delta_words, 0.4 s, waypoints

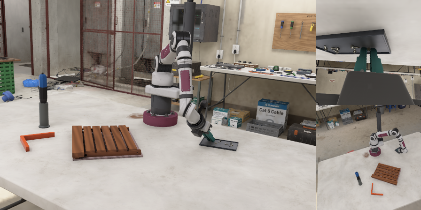R 244 451 1305, 50 64 58, -75 0 66, 6. Camera 468, 1 24 97, 100 -5 0

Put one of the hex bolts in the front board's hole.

R left 3 up 8 near 1 tipnear 1 tipleft 1 close 6
